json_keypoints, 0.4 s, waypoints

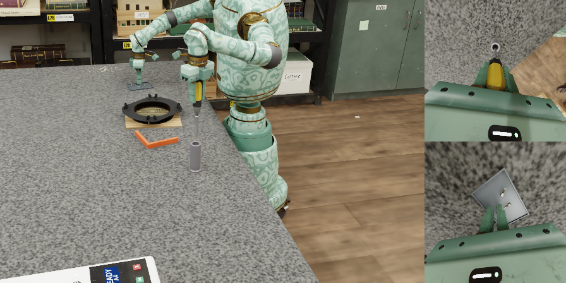R 493 -234 24, 1 0 -100, 24 97 0, 9. L 414 601 284, -1 1 -100, -88 -47 0, 29. Base. Camera 816 2150 975, -25 -84 -47, -96 27 4
{"right": {"points": [492.4, -233.4, 143.7, 489.7, -248.0, 23.7, 496.6, -219.8, 23.7]}, "left": {"points": [414.7, 600.4, 404.1, 392.4, 589.6, 284.1, 435.6, 612.8, 284.0]}, "base": [0.0, 0.0, 0.000]}

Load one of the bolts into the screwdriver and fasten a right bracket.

{"right": {"points": [490.9, -231.3, 142.5, 488.1, -246.0, 22.5, 495.3, -217.4, 22.4]}, "left": {"points": [414.6, 600.0, 404.8, 396.8, 591.8, 284.8, 431.2, 610.2, 284.8]}}
